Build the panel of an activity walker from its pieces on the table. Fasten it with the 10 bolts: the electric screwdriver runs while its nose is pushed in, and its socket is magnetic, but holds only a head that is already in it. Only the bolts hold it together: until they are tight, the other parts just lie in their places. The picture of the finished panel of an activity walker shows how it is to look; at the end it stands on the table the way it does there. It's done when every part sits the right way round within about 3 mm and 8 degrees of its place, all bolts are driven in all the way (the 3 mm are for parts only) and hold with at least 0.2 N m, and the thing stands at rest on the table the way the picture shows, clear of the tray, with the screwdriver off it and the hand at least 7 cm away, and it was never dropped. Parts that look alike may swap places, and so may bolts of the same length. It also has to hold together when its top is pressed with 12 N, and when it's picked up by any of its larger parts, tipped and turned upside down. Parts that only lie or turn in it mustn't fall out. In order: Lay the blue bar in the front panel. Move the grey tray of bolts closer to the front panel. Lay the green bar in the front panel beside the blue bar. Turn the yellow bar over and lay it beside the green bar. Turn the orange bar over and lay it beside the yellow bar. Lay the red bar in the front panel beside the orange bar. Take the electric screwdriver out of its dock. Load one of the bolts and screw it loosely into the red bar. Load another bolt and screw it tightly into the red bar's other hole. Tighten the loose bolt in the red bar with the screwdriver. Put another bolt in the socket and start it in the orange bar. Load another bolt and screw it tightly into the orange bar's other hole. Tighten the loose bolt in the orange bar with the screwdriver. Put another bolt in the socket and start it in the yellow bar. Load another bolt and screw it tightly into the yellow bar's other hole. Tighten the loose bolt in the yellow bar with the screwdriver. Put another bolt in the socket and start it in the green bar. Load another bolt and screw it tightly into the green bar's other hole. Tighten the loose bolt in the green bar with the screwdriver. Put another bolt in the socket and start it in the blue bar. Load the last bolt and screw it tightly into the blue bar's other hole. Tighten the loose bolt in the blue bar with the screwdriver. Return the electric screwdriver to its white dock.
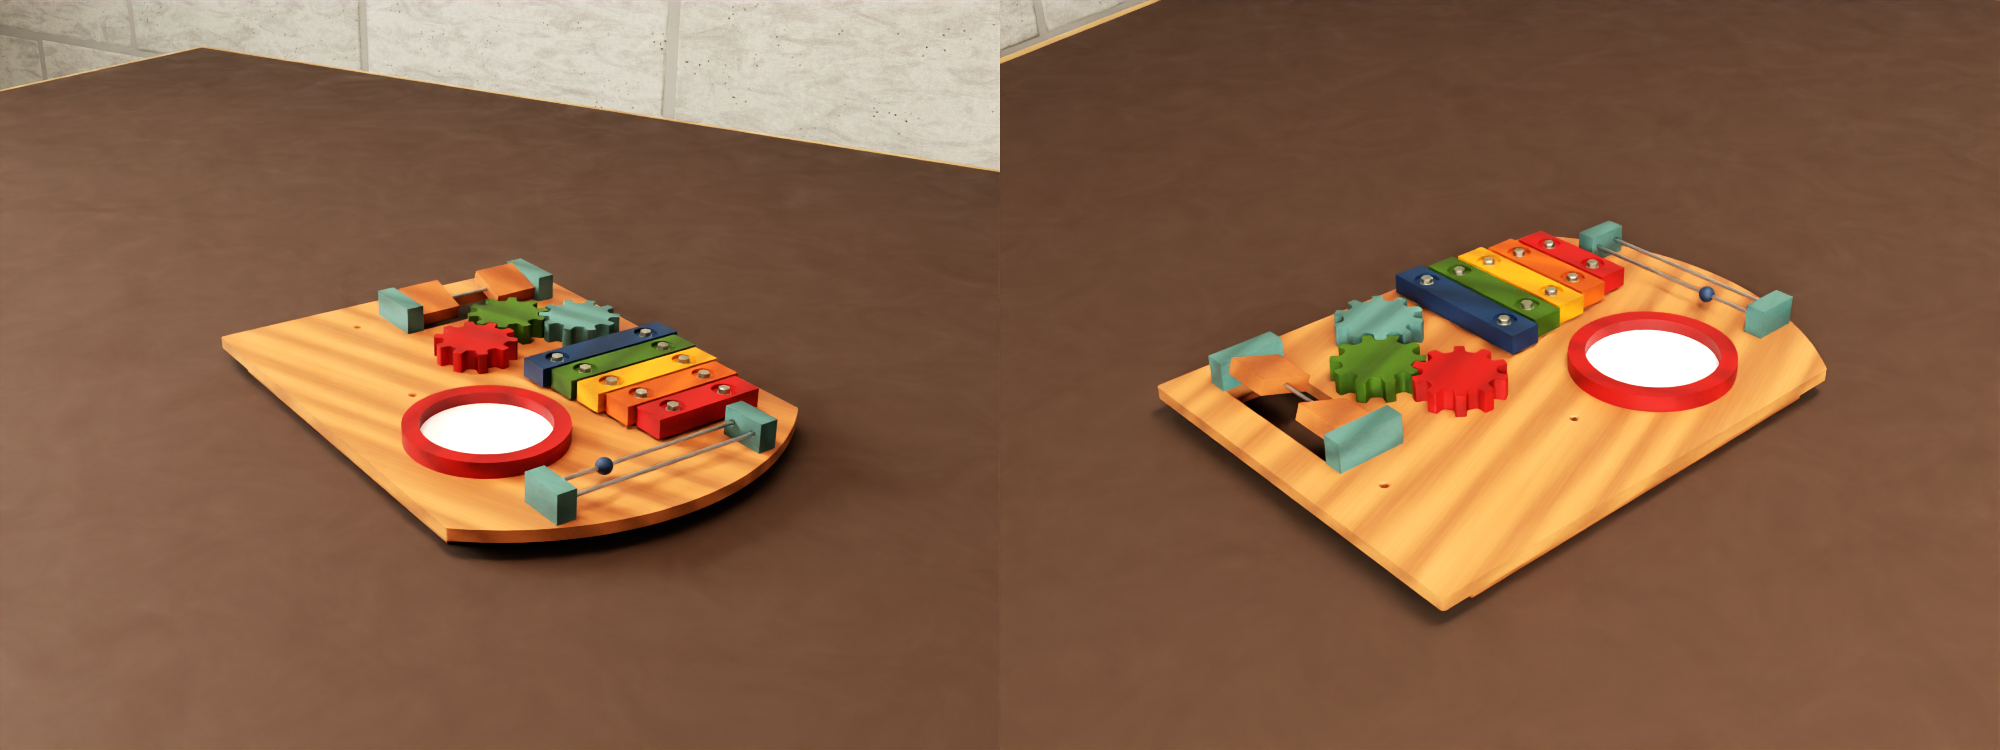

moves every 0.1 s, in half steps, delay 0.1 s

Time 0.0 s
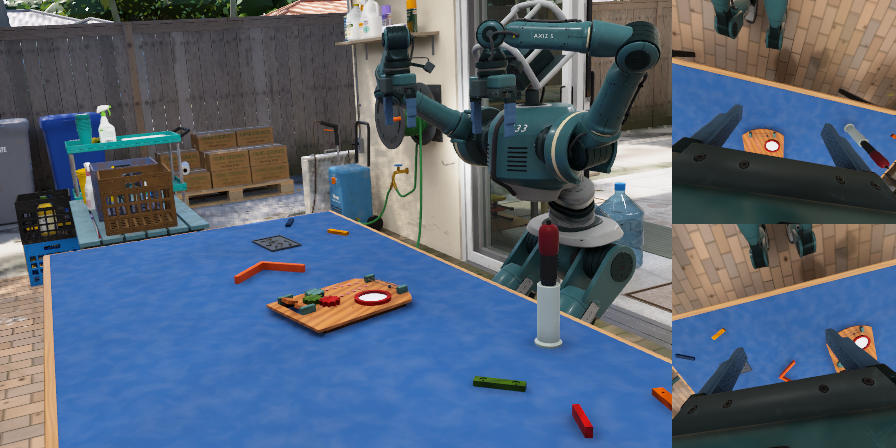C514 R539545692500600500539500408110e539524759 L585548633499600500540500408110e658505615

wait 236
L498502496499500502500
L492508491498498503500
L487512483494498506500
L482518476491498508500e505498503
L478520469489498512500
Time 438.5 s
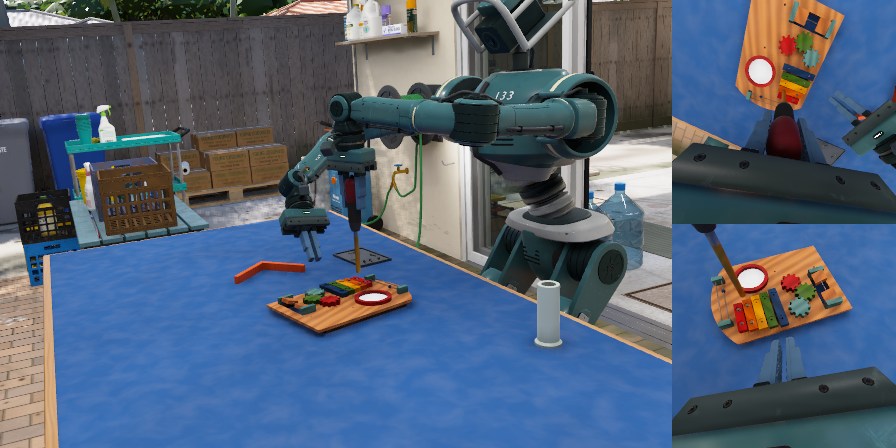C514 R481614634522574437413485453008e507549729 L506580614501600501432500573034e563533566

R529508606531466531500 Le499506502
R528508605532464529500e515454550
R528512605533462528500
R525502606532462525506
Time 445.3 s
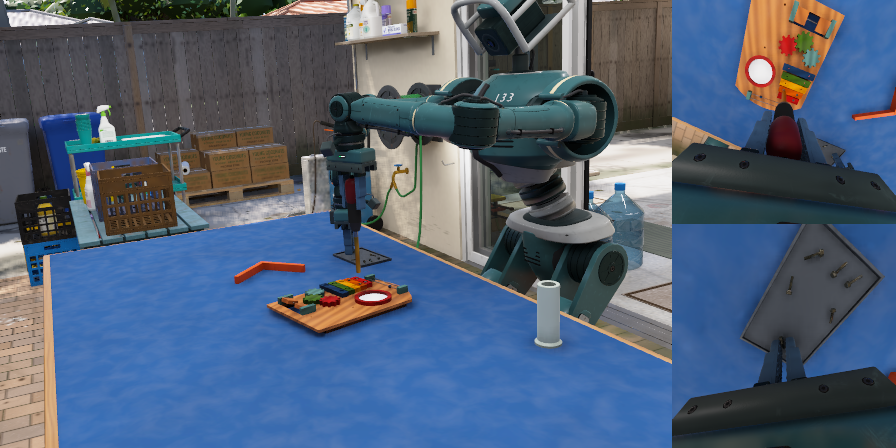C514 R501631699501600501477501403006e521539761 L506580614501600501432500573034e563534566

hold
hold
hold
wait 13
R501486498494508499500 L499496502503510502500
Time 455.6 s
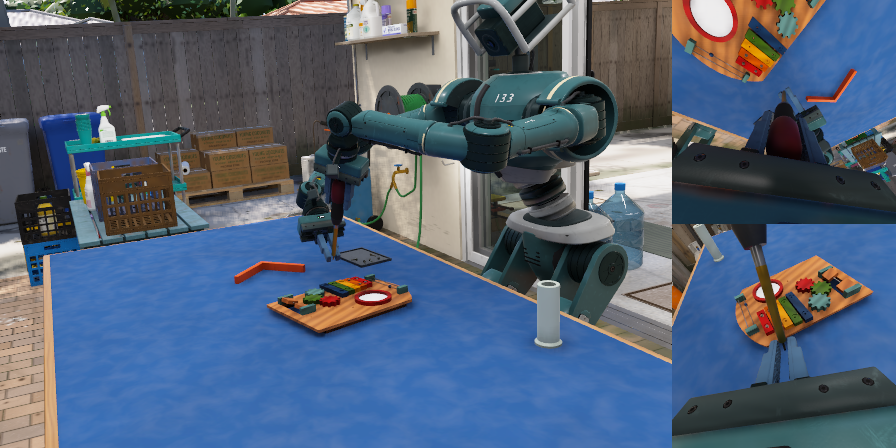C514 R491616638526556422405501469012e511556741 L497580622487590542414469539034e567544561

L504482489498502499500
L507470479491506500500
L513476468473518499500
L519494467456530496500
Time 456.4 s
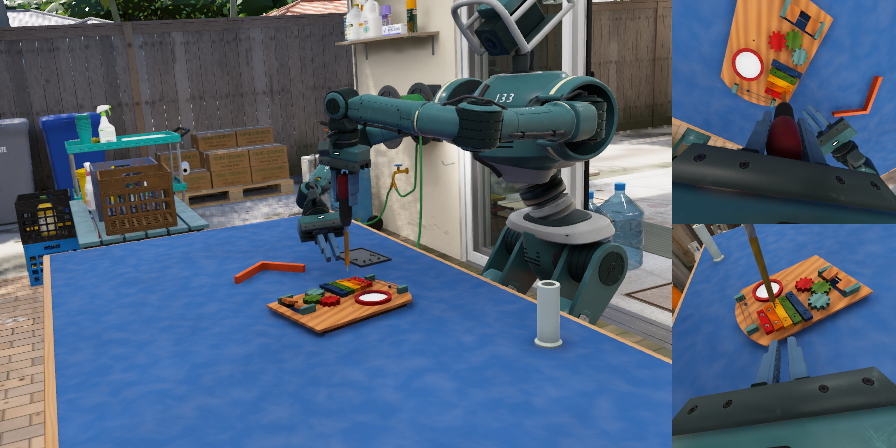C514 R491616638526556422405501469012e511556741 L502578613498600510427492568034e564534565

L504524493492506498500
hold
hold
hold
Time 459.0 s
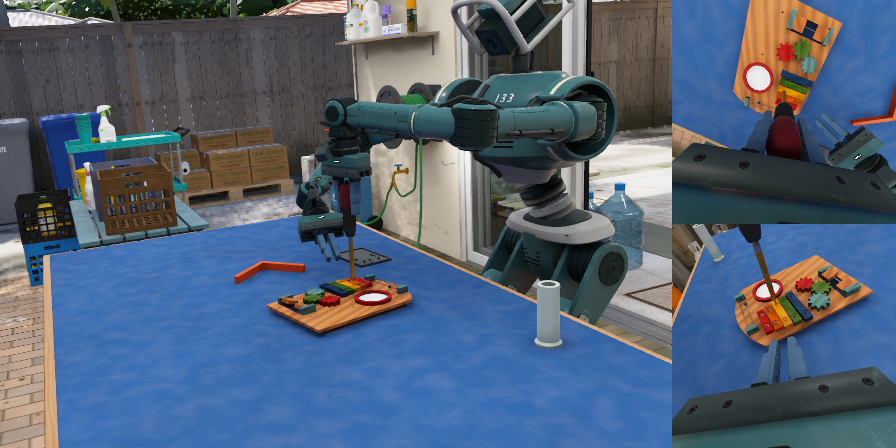C514 R491616638526556422405501469012e511556741 L503582611500600501431500573034e563535567

L501504498
L501504498
hold
L500502500
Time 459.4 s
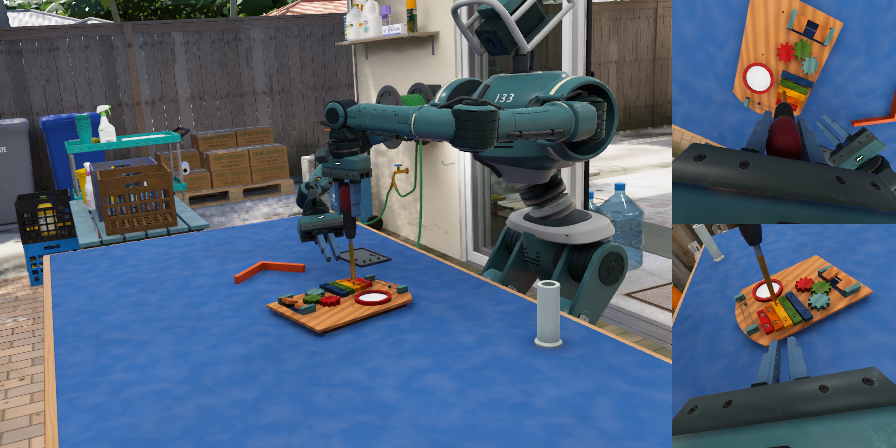C514 R491616638526556422405501469012e511556741 L503584611501600501431500573034e563536566

L500502500
L500504500
L500504500
L501504498
hold
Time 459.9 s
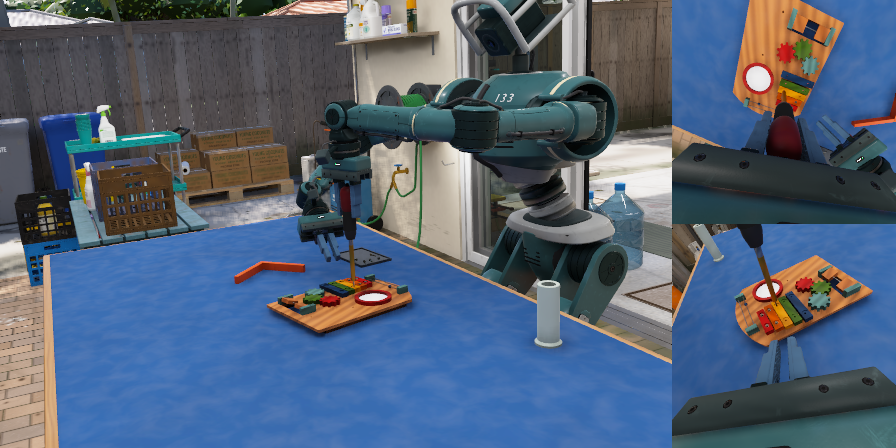C514 R491616638526556422405501469012e511556741 L503584611500600501431500573034e563536566

hold
L500502500
hold
L502498501
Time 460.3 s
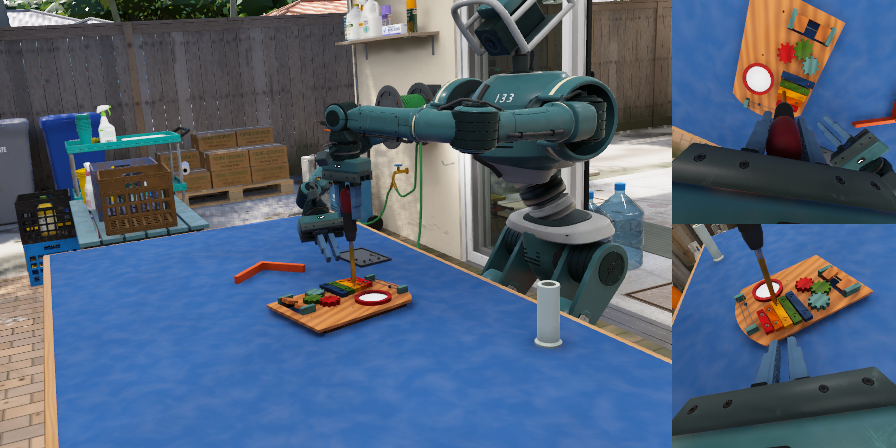C514 R491616638526556422405501469012e511556741 L503585610501600501431500573034e563536566

L500502500
hold
L500502500
hold
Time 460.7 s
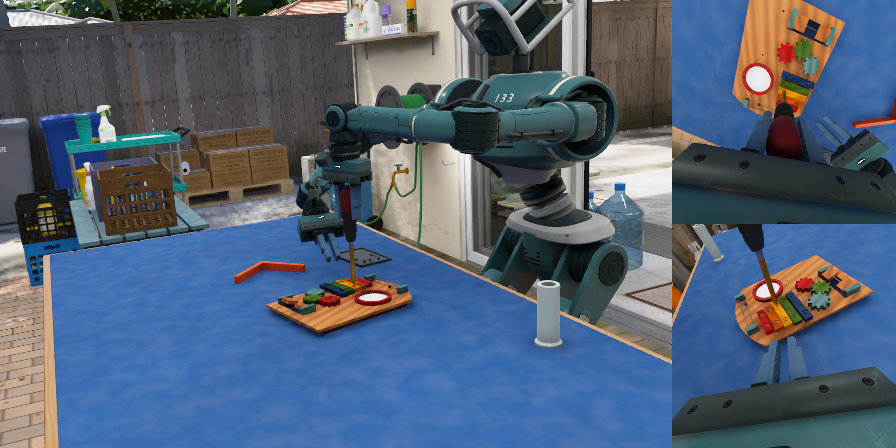C514 R491616638526556422405501469012e511556741 L503585610501600501431500573034e563536566

hold
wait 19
L500500500
L500502500
L501504498
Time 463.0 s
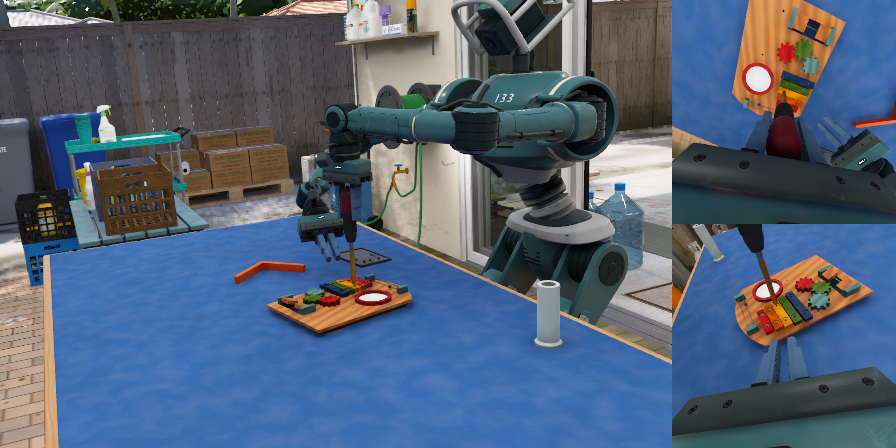C514 R491616638526556422405501469012e511556741 L503585610500600501431500573034e563537566

hold
L500502500
L500502500
L500504500
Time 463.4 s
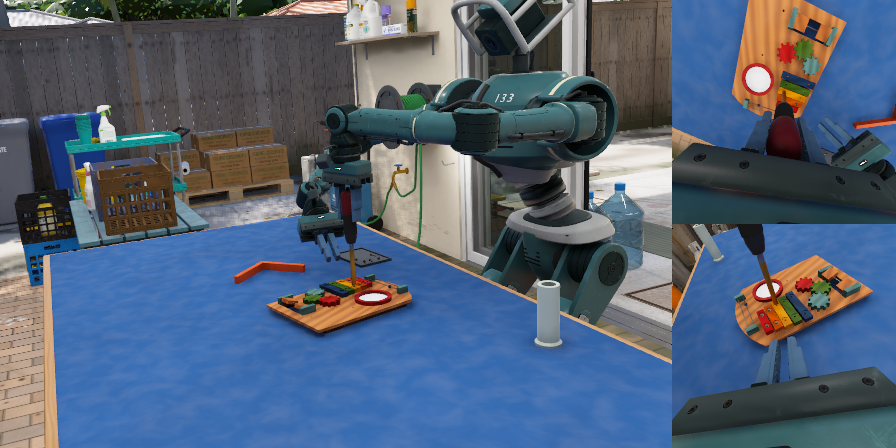C514 R491616638526556422405501469012e511556741 L503586610500600501431499573034e563537566

hold
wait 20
R498500495
R493500480 L500506500
R488498464500500500503 L500510500
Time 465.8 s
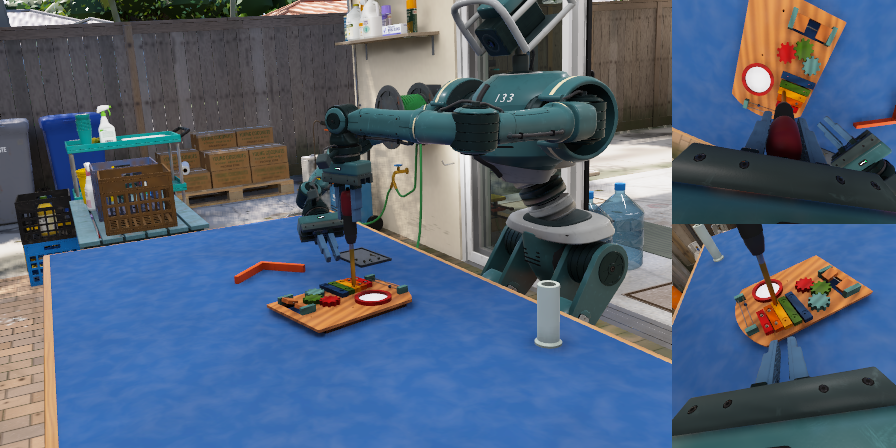C514 R491616638526556422405501469012e511556741 L503586610500600501431500573034e563537566

R483498449e483498449
R481498441500500500494 L500510500
R478496437502500501500
R476498436
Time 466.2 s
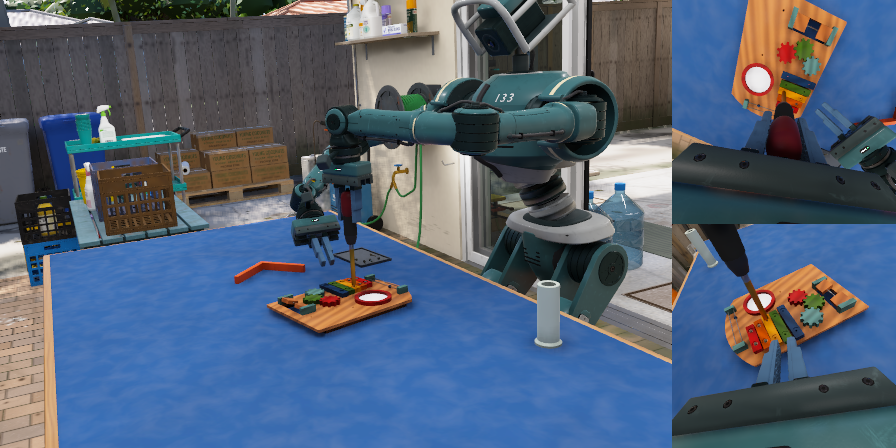C514 R488615627526556422405501469008e508556731 L503587610500600501431500573034e563537566

R476496433
R476500436
R480508443
R484518452
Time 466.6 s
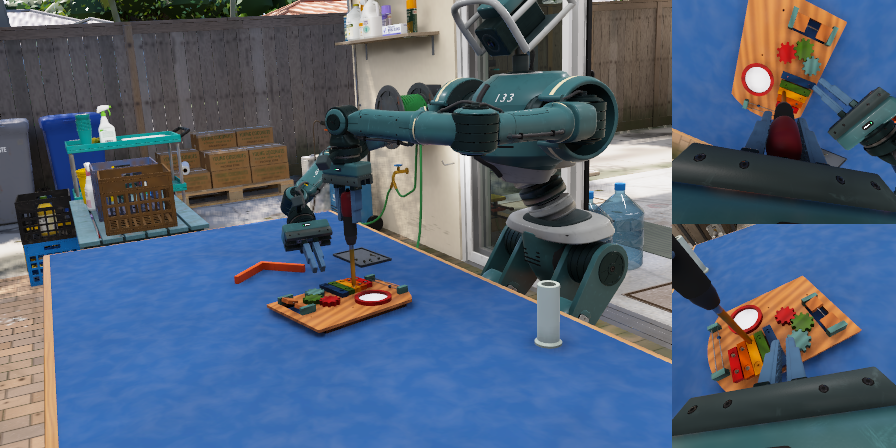C514 R483615613526557422405501468008e507558717 L503587610500600501431500573034e563537566

R487528465 L500508500
R491532479
R494528490
R497520494 L500508500
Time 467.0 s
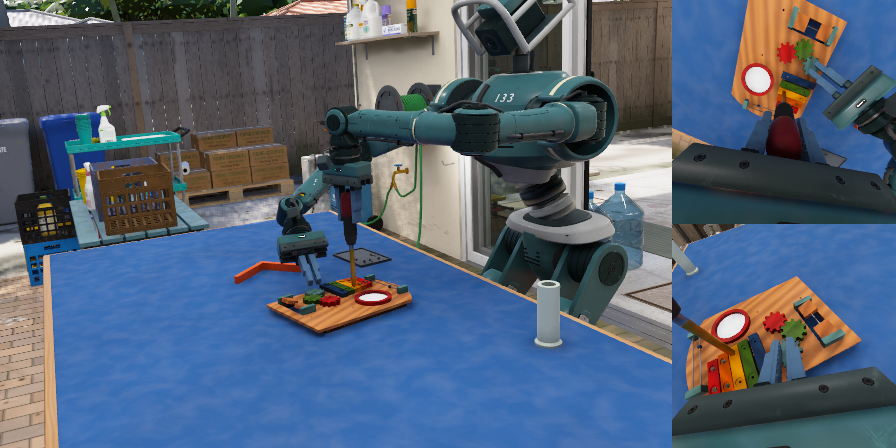C514 R481621607526557422405501468008e508562706 L503587610500600501431500573034e563537566

R496512495
R499510497
R497510501
R499510502
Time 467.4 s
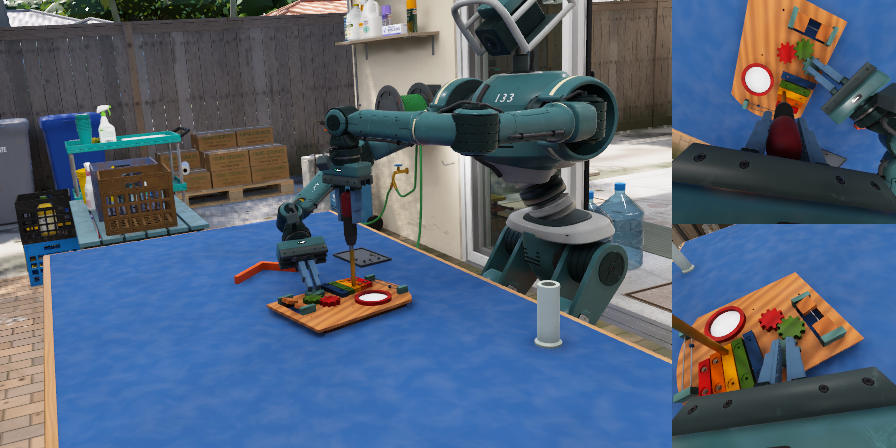C514 R480623606526557422405500469008e509564704 L503587610500600501431500573034e563537566

R499514502503500499500
R500516500
hold
hold
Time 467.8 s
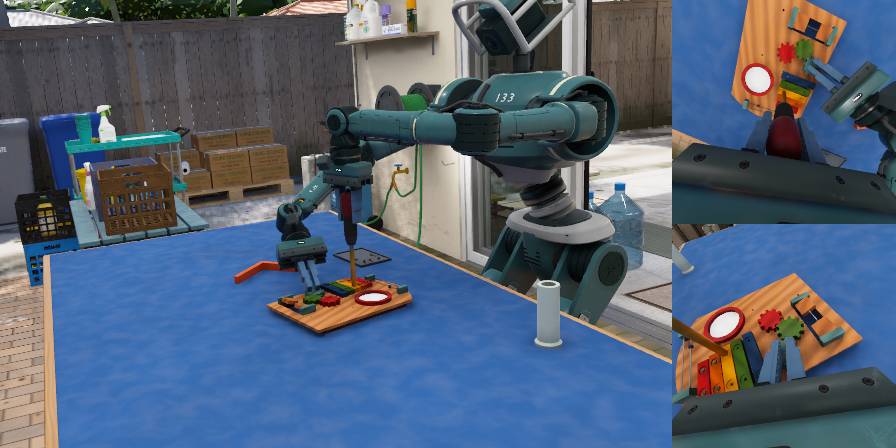C514 R480623606526557422405501469008e509565703 L503587610500600501431500573034e563537566

hold
hold
hold
hold
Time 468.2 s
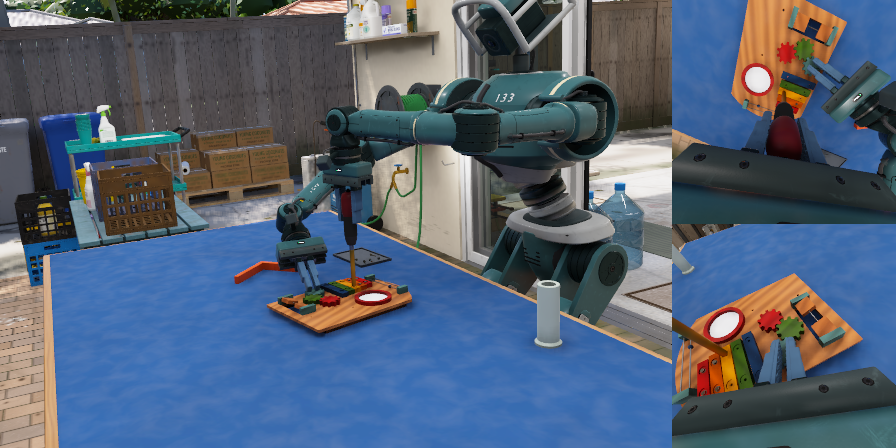C514 R480623606526556422405501469008e509565703 L503587610500600501431500573034e563537566

hold
hold
hold
hold
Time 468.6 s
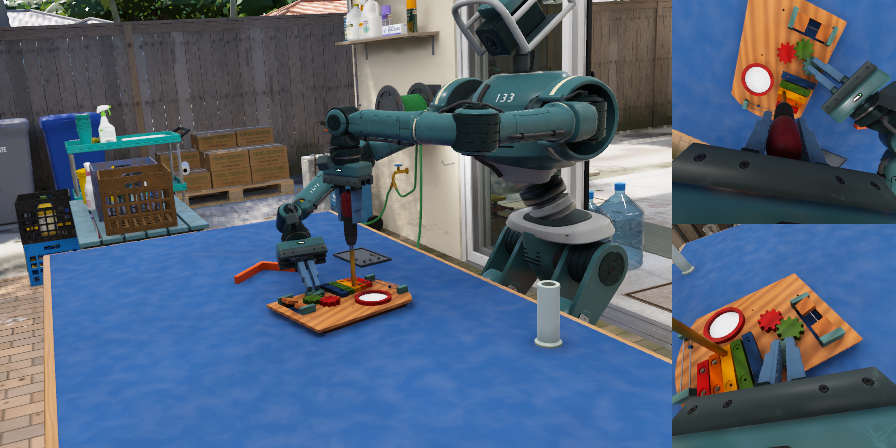C514 R480623606526556422405501469008e509565703 L503587610500600501431500573034e563537566

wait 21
L500500500
L499490502
L499480502
L499468502
R501500507 L500464500
